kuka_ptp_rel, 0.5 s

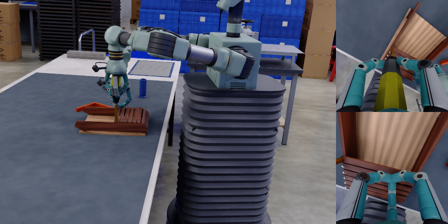R joints 96 12 -104 84 -107 86 -25, 525 4 76, 1 10 -99, -34 -94 -10, 0, tips 0 -6 132, 5 2 132, -6 4 132. L joints 107 25 -102 88 -110 105 -8, 537 131 178, 0 4 -100, 82 -57 -2, 27, tips 0 20 143, 12 -18 143, -23 -3 143. Torso joints 273. Base. Camera 491 1696 652, -11 -94 -33, -99 10 5

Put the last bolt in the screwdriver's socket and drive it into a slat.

R: PTP_REL {A1 0.18, A2 0.23, A3 0.06, A4 0.84, A5 -0.22, A6 -0.06, A7 0.67}
L: PTP_REL {A1 2.68, A2 0.35, A3 0.45, A4 0.82, A5 0.94, A6 1.84, A7 -0.42}
L: GRIP(11.7)
